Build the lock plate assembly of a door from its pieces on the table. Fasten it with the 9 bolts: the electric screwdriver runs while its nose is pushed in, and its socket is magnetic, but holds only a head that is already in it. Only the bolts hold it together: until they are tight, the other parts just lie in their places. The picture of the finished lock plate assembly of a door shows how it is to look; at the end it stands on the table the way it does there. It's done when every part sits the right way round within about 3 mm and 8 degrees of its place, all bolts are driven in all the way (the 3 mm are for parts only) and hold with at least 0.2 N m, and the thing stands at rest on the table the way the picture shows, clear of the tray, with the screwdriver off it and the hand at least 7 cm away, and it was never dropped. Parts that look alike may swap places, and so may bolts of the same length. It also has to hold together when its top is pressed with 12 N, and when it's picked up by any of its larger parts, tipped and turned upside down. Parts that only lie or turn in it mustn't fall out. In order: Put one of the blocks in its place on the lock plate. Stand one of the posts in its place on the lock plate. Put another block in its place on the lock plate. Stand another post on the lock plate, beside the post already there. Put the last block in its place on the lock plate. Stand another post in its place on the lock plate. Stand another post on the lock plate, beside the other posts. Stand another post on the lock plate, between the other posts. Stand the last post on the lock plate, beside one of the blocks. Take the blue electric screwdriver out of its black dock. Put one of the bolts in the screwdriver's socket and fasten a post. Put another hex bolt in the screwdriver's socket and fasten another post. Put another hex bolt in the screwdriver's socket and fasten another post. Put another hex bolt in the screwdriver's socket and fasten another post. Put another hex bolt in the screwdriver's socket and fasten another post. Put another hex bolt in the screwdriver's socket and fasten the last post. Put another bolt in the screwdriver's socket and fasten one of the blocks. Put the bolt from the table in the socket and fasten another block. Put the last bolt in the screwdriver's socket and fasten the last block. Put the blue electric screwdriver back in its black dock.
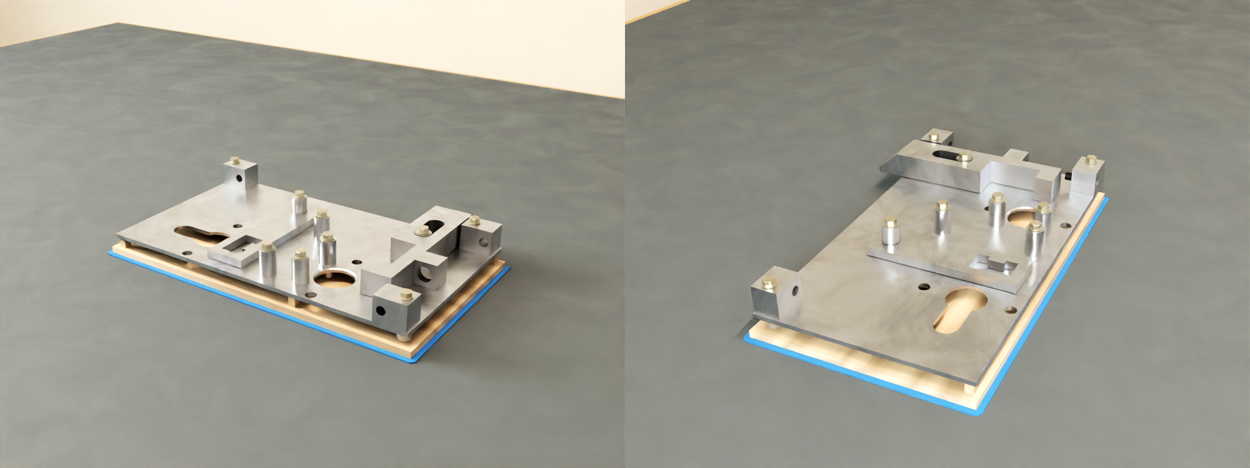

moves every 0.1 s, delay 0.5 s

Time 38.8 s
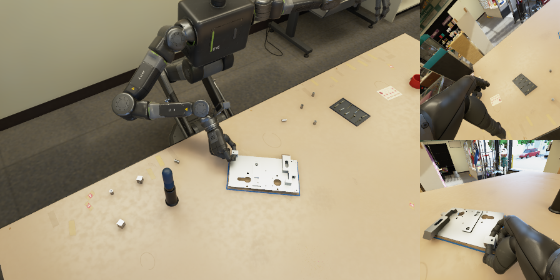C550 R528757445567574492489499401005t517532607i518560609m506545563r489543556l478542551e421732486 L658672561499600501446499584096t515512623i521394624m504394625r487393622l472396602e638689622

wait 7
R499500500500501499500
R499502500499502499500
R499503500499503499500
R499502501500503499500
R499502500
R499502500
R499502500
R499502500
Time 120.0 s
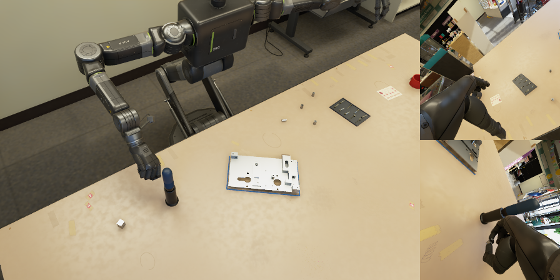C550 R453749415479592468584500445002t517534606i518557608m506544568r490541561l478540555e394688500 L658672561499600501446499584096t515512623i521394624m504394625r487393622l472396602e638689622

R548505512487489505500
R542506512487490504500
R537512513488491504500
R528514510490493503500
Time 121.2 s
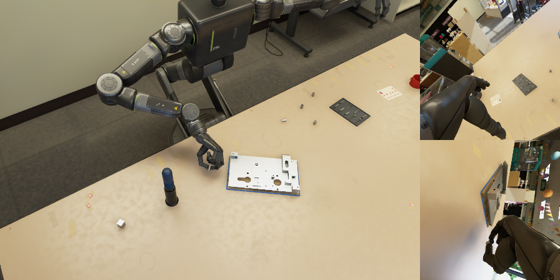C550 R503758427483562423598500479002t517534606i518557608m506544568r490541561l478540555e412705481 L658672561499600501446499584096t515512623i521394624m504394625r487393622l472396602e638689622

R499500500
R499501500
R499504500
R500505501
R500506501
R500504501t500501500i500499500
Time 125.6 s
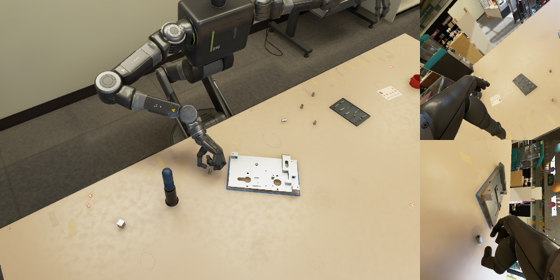C550 R503757427486579440598501478012t517528606i517566607m506544574r490540566l479539559e411701481 L658672561499600501446499584096t515512623i521394624m504394625r487393622l472396602e638689622

R499499499519501495500
R499498500519501495500
R499499500520501495500
R500501500520501495500
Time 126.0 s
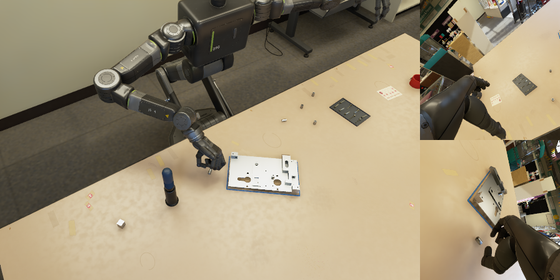C550 R502757428491593465597501477012t517528606i517566607m506544574r490540566l479539559e412699480 L658672561499600501446499584096t515512623i521394624m504394625r487393622l472396602e638689622

R499502500519501495500
R499502501519502495500
R499503500518502495500
R499506500517501495500
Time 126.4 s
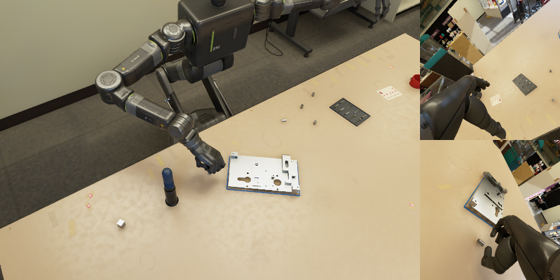C550 R502757429497600492597500475012t517528606i517566607m506544574r490540566l479539559e415700477 L658672561499600501446499584096t515512623i521394624m504394625r487393622l472396602e638689622

R499510500512501496500e509505495
R499513500507500498500
R499509501
R499504501
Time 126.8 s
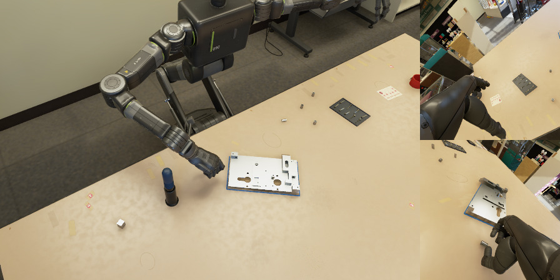C550 R503758429505598520596501473012t517528606i517566607m506544574r490540566l479539559e419703475 L658672561499600501446499584096t515512623i521394624m504394625r487393622l472396602e638689622

hold
hold
hold
R500499501
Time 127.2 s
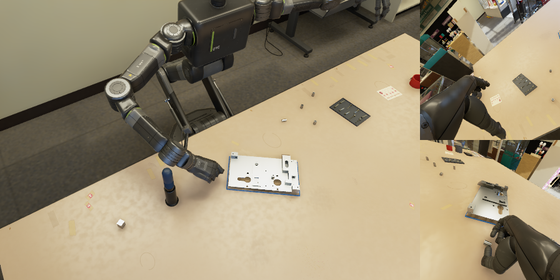C550 R503762430509593535596500473012t517528606i517566607m506544574r490540566l479539559e423705473 L658672561499600501446499584096t515512623i521394624m504394625r487393622l472396602e638689622

hold
hold
hold
hold
hold
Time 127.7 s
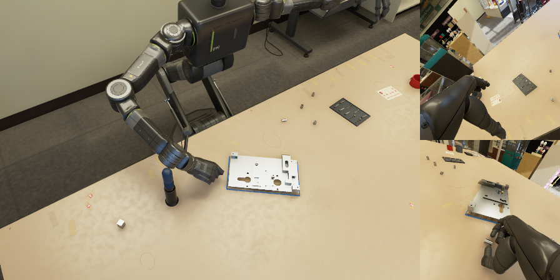C550 R502763430509593535596500473012t517528606i517566607m506544574r490540566l479539559e423705473 L658672561499600501446499584096t515512623i521394624m504394625r487393622l472396602e638689622

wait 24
R499500500500501500500
R500502500500502499500
R500503500500502499500
R500503501
R499503501
R499503501
R500502500
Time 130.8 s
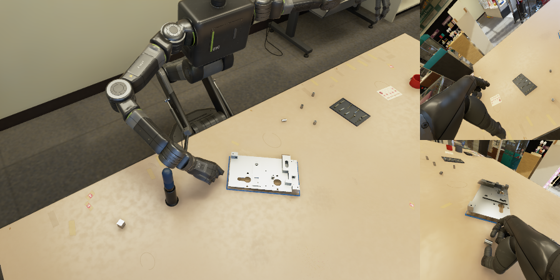C550 R503763430510593535596500472012t517528606i517566607m506544574r490540566l479539559e422705473 L658672561499600501446499584096t515512623i521394624m504394625r487393622l472396602e638689622

R500501500t500501500
Rt500505500i501495500
hold
hold
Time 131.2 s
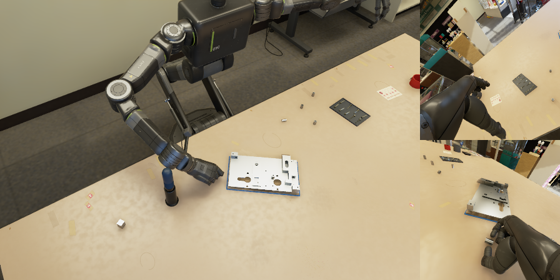C550 R503765430511593534596500471012t517528606i517566607m506544574r490540566l479539559e422706474 L658672561499600501446499584096t515512623i521394624m504394625r487393622l472396602e638689622

Ri500495500
hold
Rt499502500i500495500
Rt499503500i500495500
Rt499503500
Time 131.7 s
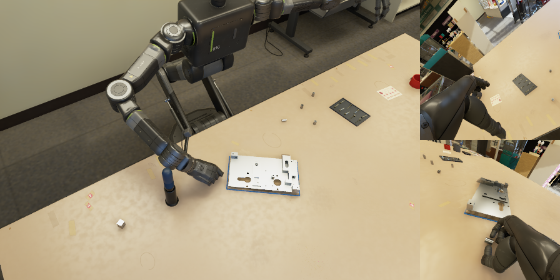C550 R503765430511593534596500471007t518531606i518562607m506544574r490540566l479539559e422706473 L658672561499600501446499584096t515512623i521394624m504394625r487393622l472396602e638689622

R499500501t500500499i500499499m500500499r500500499
R499500501t500501499m500500497r500500497l500500498
hold
Rt500503499i500497499m500500497r500500497l500500497
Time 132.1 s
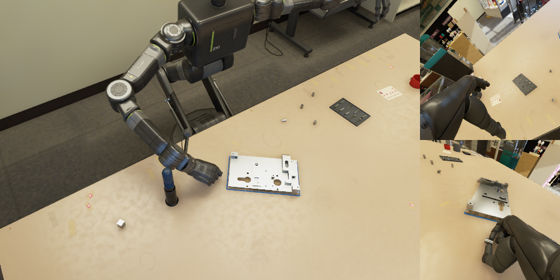C550 R503765430511593534596500471003t518533606i518558608m506544574r490540566l479539559e422706473 L658672561499600501446499584096t515512623i521394624m504394625r487393622l472396602e638689622

Rm500500497
Rm500500497r500501498l500501498e502533508
hold
Rt500501500
